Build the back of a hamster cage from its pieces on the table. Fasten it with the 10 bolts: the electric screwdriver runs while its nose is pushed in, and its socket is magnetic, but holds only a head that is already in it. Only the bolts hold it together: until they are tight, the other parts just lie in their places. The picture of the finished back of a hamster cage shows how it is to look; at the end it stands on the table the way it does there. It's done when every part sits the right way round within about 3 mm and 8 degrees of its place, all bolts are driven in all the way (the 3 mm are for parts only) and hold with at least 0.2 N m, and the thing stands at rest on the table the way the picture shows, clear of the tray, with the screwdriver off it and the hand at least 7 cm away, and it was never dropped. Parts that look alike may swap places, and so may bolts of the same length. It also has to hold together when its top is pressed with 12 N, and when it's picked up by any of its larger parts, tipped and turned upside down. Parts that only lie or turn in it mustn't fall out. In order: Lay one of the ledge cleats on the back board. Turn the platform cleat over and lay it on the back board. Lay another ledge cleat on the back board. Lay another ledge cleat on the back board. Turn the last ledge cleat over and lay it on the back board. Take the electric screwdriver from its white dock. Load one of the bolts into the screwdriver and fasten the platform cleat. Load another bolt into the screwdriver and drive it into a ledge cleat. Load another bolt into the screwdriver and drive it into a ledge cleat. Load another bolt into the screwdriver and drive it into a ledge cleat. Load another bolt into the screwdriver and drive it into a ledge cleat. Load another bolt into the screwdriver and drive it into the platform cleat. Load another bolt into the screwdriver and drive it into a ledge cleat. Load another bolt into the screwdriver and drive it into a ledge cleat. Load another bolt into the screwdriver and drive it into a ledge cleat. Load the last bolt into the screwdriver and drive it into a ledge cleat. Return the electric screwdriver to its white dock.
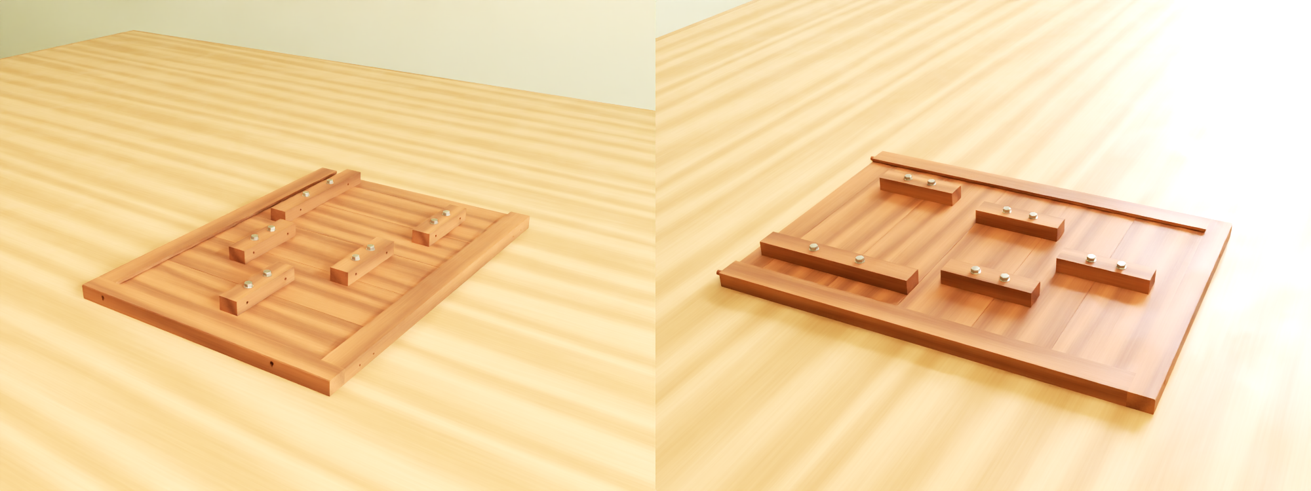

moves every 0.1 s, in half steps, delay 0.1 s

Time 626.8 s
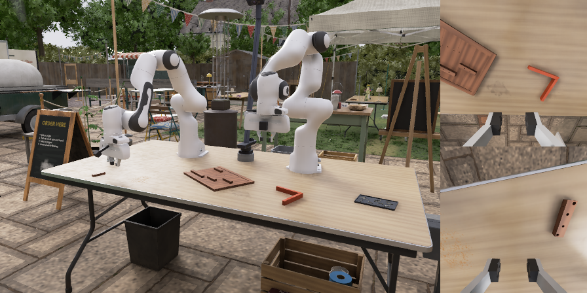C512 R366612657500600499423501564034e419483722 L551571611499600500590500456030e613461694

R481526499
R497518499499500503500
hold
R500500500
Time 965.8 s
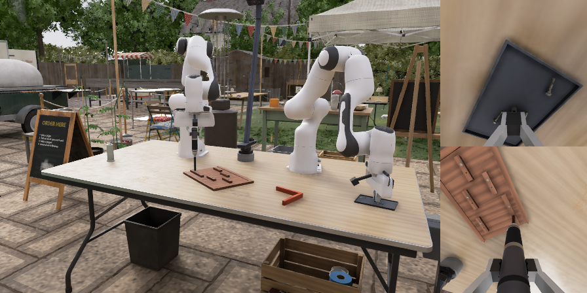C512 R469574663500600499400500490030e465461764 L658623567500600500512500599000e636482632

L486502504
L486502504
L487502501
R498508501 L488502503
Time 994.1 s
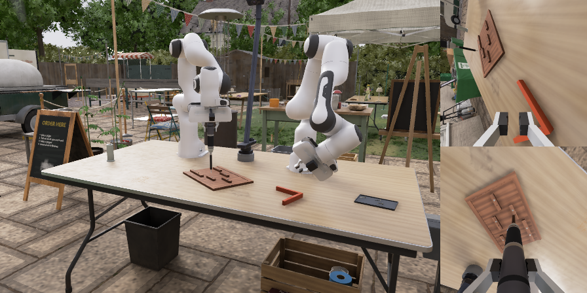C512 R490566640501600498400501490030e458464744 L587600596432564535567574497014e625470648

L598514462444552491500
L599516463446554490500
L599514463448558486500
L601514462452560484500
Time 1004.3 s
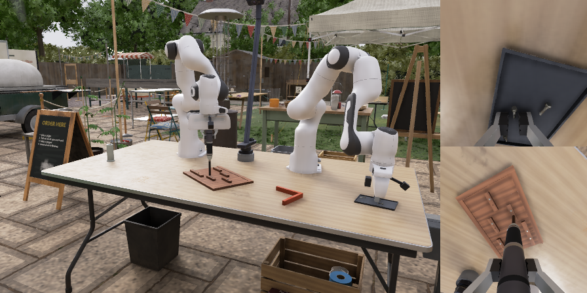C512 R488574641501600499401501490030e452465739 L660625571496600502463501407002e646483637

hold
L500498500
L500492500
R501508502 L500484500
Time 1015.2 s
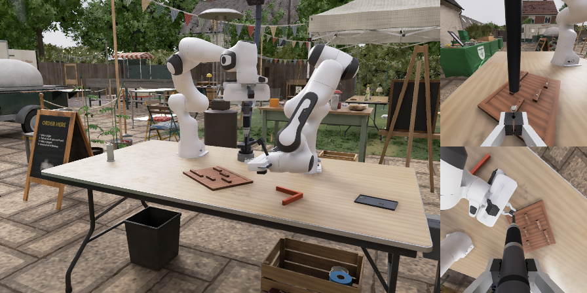C512 R530539616501600499401501490030e456481712 L530596616411509545545500589002e624486625

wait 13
R500510500
R499526498
R497532499
R498524501
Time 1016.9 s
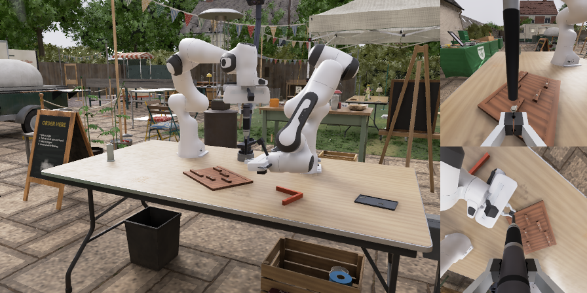C512 R530542616501600499401501490030e456481711 L530596616411509545545500589002e624486625

R500512500
R502508499
R502506499
R500502500
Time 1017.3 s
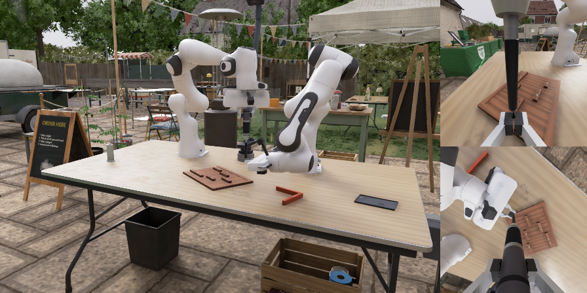C512 R530545616501600499401501490030e456482711 L530596616411509545545500589002e624486625

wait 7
L500498500
hold
hold
hold
hold
hold
R503502501
R506502503500502500500
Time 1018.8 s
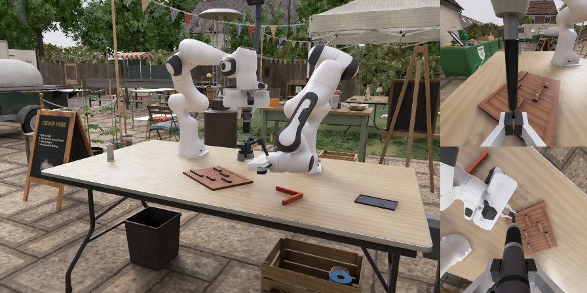C512 R530545616501600499401501490030e456482711 L530596616411509545545500589002e624486625

R505500501500532500500
R500500500500576500500e507496505
R497500499499604498500
R497500499500608500500
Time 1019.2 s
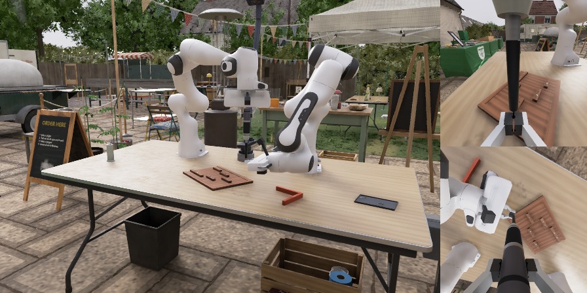C512 R530546616500600498401500517030e457481711 L530596616411509545545500589002e624486625

R500500500500608500500
R500498500500606500500
R503498501497544499500
R502498499497456499500
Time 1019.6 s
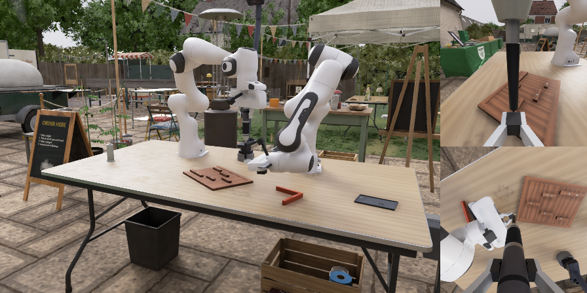C512 R530546616499600499444500583030e461479714 L530596616411509545545500589000e624486625

R500500500502500499500 L500500500
R497500499502536499500
R500498500
hold
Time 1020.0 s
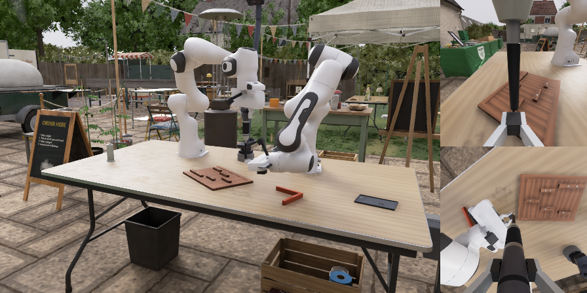C512 R530546616499600500448500586030e461479714 L530596616411509545545500589000e624486625

hold
hold
hold
hold
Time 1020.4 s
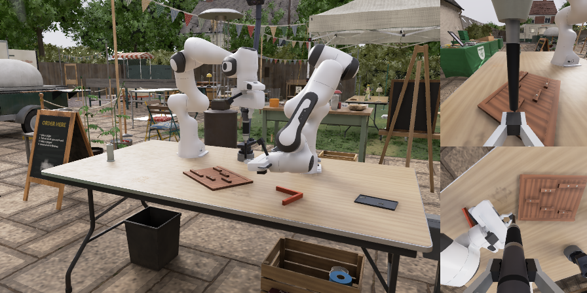C512 R530546616499600499447500585030e461479714 L530596616411509545545500589000e624486625

hold
hold
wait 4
R497494502
R493490504
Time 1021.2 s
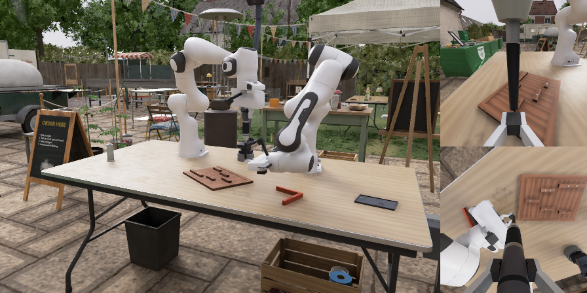C512 R530546617499600499447500585030e461479714 L530596616411509545545500589000e624486625

R495484503
R499480503
R500474500
R500472500
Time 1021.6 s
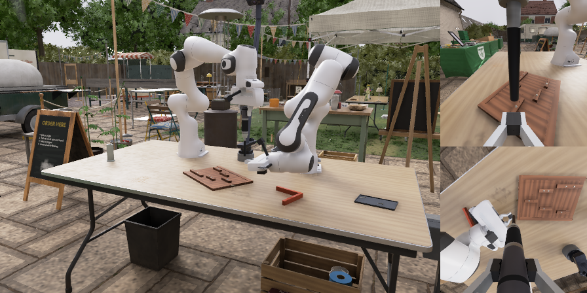C512 R529542617499600499447500585030e461478715 L530596616411509545545500589000e624486625

R500480500
R500490500
hold
hold
hold
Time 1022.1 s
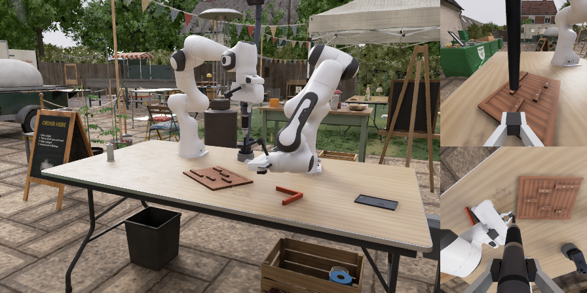C512 R529540617499600499447500585030e461478716 L530596616411509545545500589000e624486625

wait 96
R500494500 L500500500500500500516
R493474504
R480454509
R450458525500498500500
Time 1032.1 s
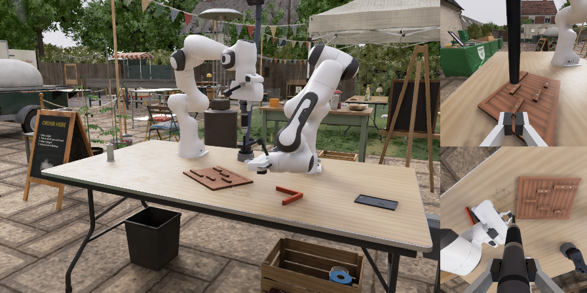C512 R527535618499600499447500585030e461476718 L530596616411509545545500589016e624486625

R420482542500496500500 L503500498
R401500548500494500500 L525496488
R398508552 L546494476
R400508551501496502500 L548494472
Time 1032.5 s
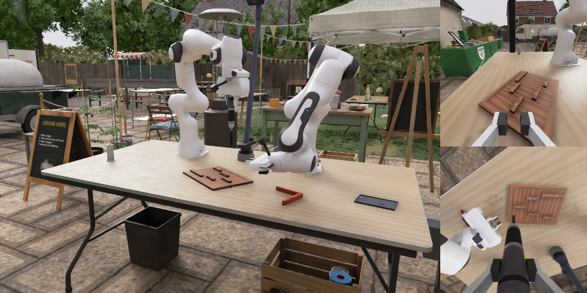C512 R508534627500600499444501583030e458466736 L535595614411509545545500589016e626485626

R406506553501496502500 L536496479
R406506553501496502500 L519498489
R407506552501496502500
R403506552500496500500
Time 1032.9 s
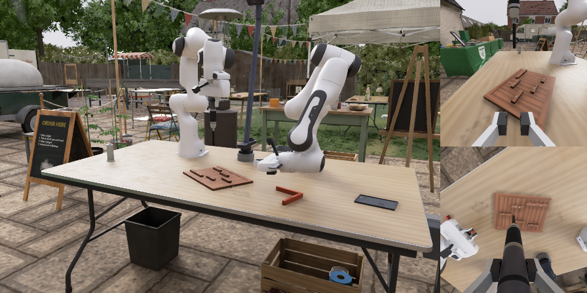C512 R491536637499600498441501581030e462462750 L540594611411509545545500589016e627484627

R402508555501496502500e530498568
R401508553501496502500
R405508551501496502500
R404506549501496502500
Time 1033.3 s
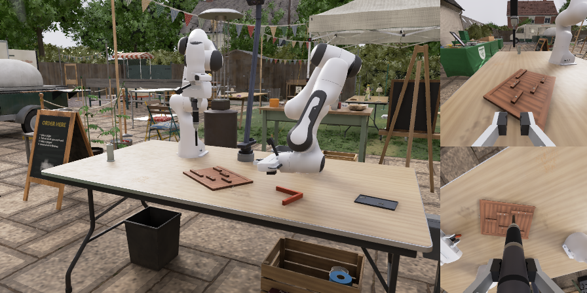C512 R470538648500600498438501579030e467462765 L540594611411509545545500589016e627484627

R408506549501496502500
R415506545501496502500
R425506539501496502500
R444504528
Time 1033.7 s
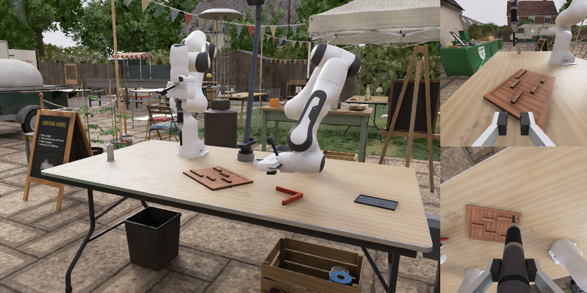C512 R449540658499600498435501576030e470463775 L540594611411509545545500589016e627484627

R463500519500498500500
R483498510
hold
hold
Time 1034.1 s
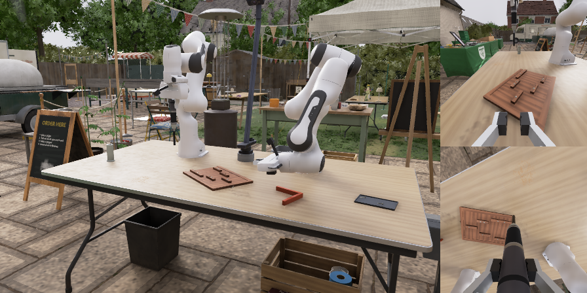C512 R444540661500600498435501576030e470463776 L540594611411509545545500589016e627484627

hold
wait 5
L500500500499500498518
L493504492491500492500
L483510487480502482500
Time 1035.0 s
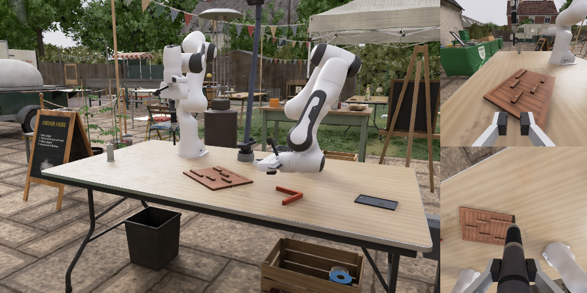C512 R444540661499600498435501576030e470463776 L540595611411511545545500589023e626483628

L473516481468504472500
L467522475461506465500
L464524474458508460500
L465526479457508458500
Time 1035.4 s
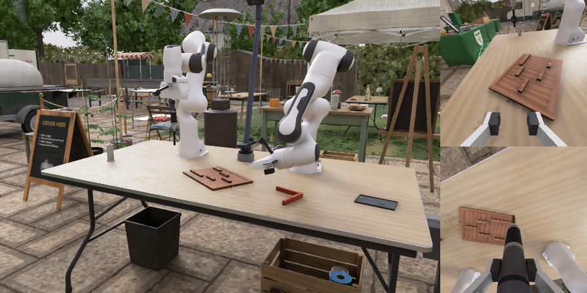C512 R445540661499600498435501576030e470463776 L534599606418539542550511586034e615477634

L468524484457510458500
L468524489459512457500
L467522496459516457500
L468524505460516456500
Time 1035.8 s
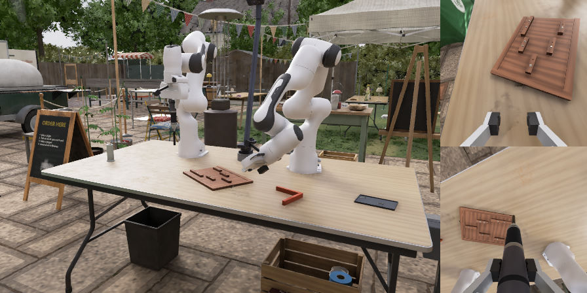C512 R444540661499600498435501576030e470463776 L528603603435568534560518578034e606475638

L470522513462516455500
L473522521464518454500
L472520528464520454500
L471518530467520455500
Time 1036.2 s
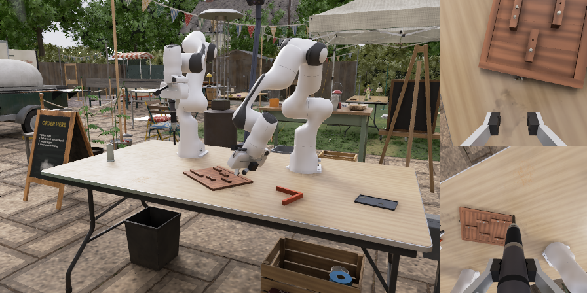C512 R444540661499600498435501576030e470463776 L522608605465592520575514565034e593474644

L476522530471518459500
L483528526475516466500
L491532517484510477500
L498530508491504489500
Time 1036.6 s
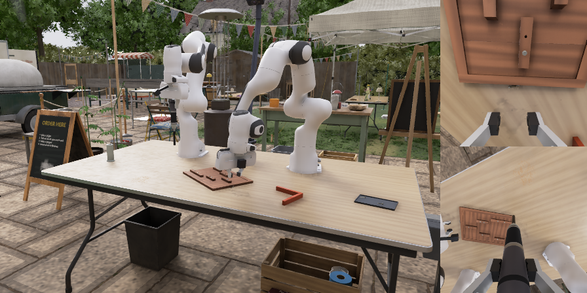C512 R445540661499600498435501576030e470463776 L517613611495600504585502552034e580475652

L503520501
hold
hold
hold
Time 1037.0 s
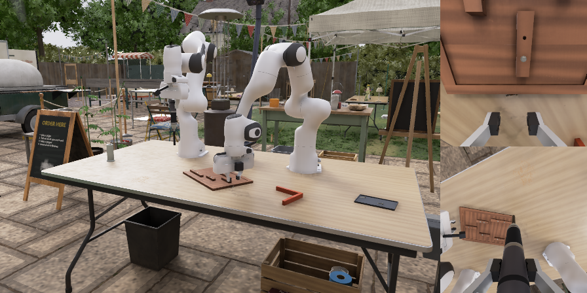C512 R444540661499600498435501576030e470463776 L517617612500600500586500551034e575477653

L500500500
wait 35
L500502500
L497510499
L497520499
L496528500
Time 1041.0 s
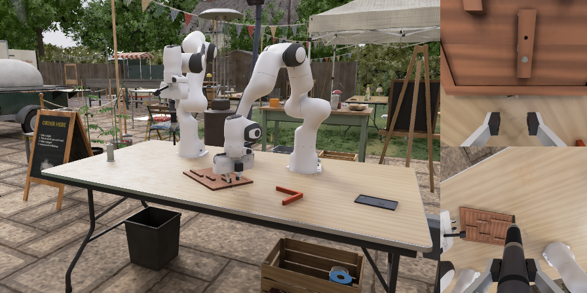C512 R444540661499600498435501576030e470463776 L516618612500600500586500551034e575477652

L496528500
L497522499
L499516498
L499512498
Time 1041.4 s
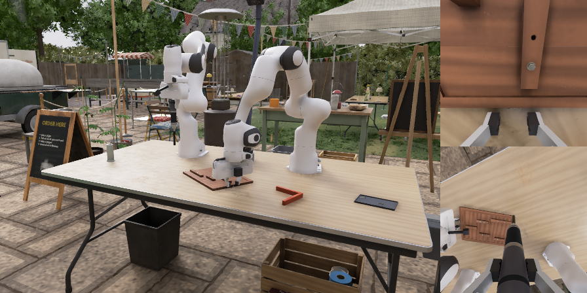C512 R444540661499600498435501576030e470463776 L516624612500600500586500551034e571481649

L500508500
L500504500
L500506500
hold
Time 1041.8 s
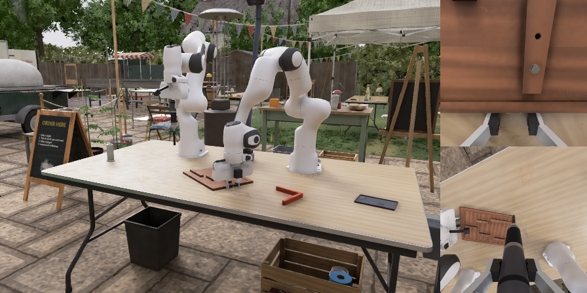C512 R444540661499600498435501576030e470463776 L515625612500600500586500551034e570482649

L502504499
hold
hold
hold
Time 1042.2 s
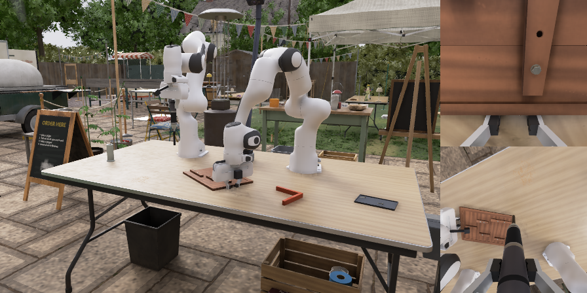C512 R444540661499600498435501576030e470463776 L516626612500600500586500551034e570483649

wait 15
L500500500500500500497
L500500500500500500508
hold
L500500500500500500497
hold
hold
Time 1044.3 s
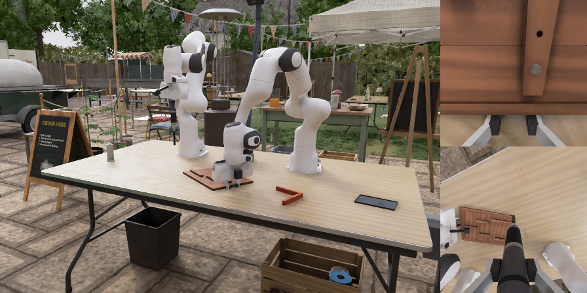C512 R444540661499600498435501576030e470463776 L516626612500600500586500551032e570483649

L500500500500500500497
hold
L500500500500500500497
hold
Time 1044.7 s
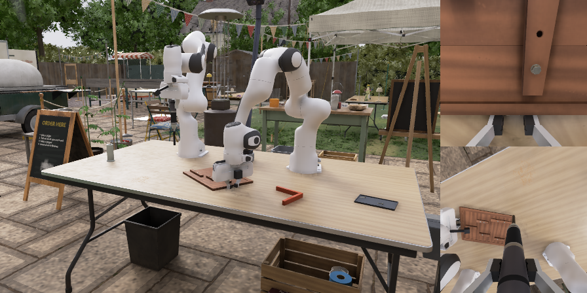C512 R444540661499600498435501576030e470463776 L516626612500600500586500551025e570483649

L500500500500500500497
hold
hold
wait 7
L502500492
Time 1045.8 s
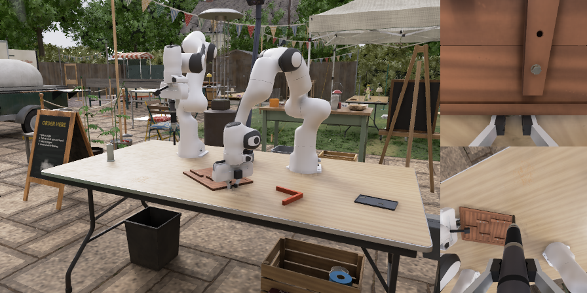C512 R444540661499600498435501576030e470463776 L516626612500600500586500551020e570483649

L504500486
L506500483
L505500485
L504498486
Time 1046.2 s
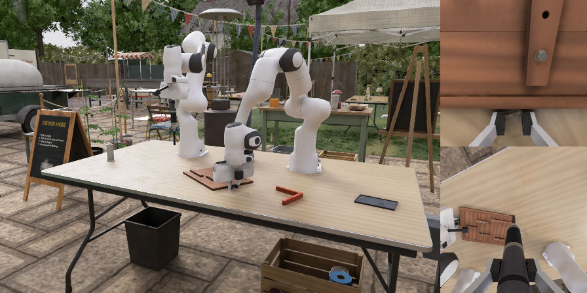C512 R444540661499600498435501576030e470463776 L517626609500600500586500551020e570483647

L502498487
L502498492
hold
L500500500
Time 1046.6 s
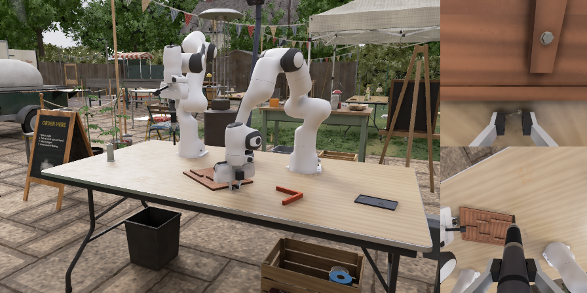C512 R444540661499600498435501576030e470463776 L517625607500600500586500551020e571483647

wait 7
L500500500500500500513
hold
hold
hold
hold
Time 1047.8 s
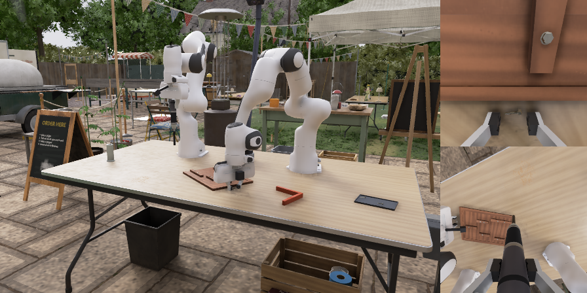C512 R444540661499600498435501576030e470463776 L517625607500600500586500551033e571483647

hold
L500498500
L500482500500506500500
L498466501500516500483
L497464499500532500500
L498476501502548499500
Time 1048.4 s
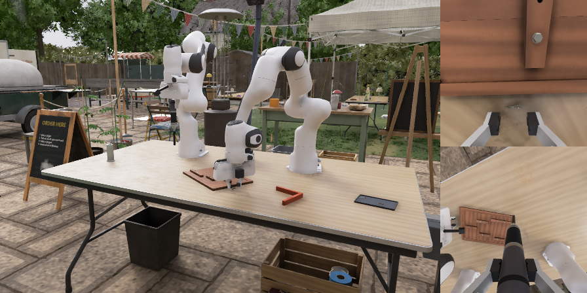C512 R444540661499600498435501576030e470463776 L517622607500600499589500546031e573481648

L498482501502556499500
L498484501500558500500
L498486501500558500500
L498488501500556500500
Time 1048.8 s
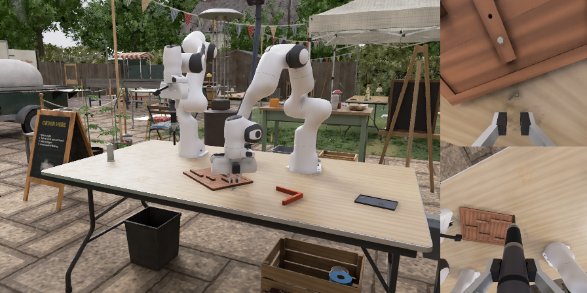C512 R444540661499600498435501576030e470463776 L516617607500600500600500509016e577478648

L496486500500556500500
L497488499500556500500
L497488499500556500500
L497488502502556499500
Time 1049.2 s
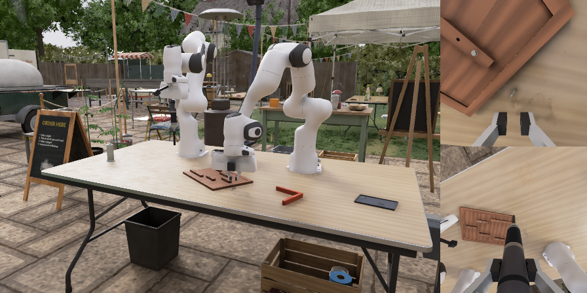C512 R444540661499600498435501576030e470463776 L516615607500600499594500467016e580477647

L497494502502550499500
L497504499501542502500
L500518500501526502500
L503524501
